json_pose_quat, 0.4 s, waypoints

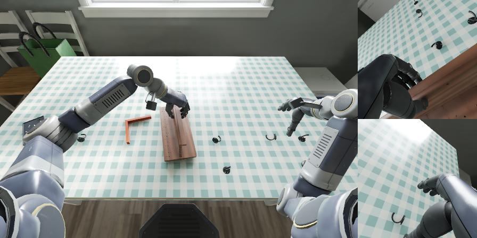R 441 -403 171, 0 0 -100, 99 -17 0, 96, tips 15 -12 123, 21 106 124, 4 106 125, -13 107 122, -28 104 102. L 494 7 130, 0 0 -100, -13 99 0, 24, tips 15 -28 124, 21 -67 126, 4 -67 126, -12 -66 122, -28 -62 110. Base. Head 0 53. Camera 108 -1 623, 60 0 -80, 0 -100 0
{"right": {"position": [0.441, -0.403, 0.171], "rotation": [0.000, 0.765, 0.644, 0.000], "gripper": 0.096, "thumb": [0.015, -0.012, 0.123], "index": [0.021, 0.106, 0.124], "middle": [0.004, 0.106, 0.125], "ring": [-0.013, 0.107, 0.122], "little": [-0.028, 0.104, 0.102]}, "left": {"position": [0.494, 0.007, 0.130], "rotation": [0.001, 0.064, -0.998, 0.001], "gripper": 0.024, "thumb": [0.015, -0.028, 0.124], "index": [0.021, -0.067, 0.126], "middle": [0.004, -0.067, 0.126], "ring": [-0.012, -0.066, 0.122], "little": [-0.028, -0.062, 0.110]}, "base": [0.000, 0.000, 0.000], "head": [0.002, 0.926]}

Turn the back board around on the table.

{"left": {"position": [0.493, 0.006, 0.142], "rotation": [0.001, 0.064, -0.998, -0.001], "gripper": 0.009, "thumb": [0.015, -0.059, 0.111], "index": [0.020, -0.048, 0.120], "middle": [0.004, -0.056, 0.122], "ring": [-0.011, -0.062, 0.120]}}
